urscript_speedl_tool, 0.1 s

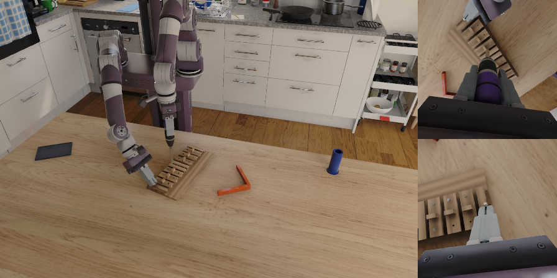R -218 838 893, 53 78 -33, -53 0 -85, 2. L -148 659 985, 1 100 0, -26 1 96, 35. Base. Camera 876, 0 58 81, 100 0 0

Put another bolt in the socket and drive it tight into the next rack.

speedl(in_tool([0.000, 0.000, 0.000, 0.00, 0.00, 0.00]), a=5) # right
rq_move(255) # right
speedl(in_tool([0.028, 0.039, 0.006, 0.04, -0.01, 0.06]), a=5) # left
rq_move(185) # left
set_base([0.000, 0.000, 0.00])
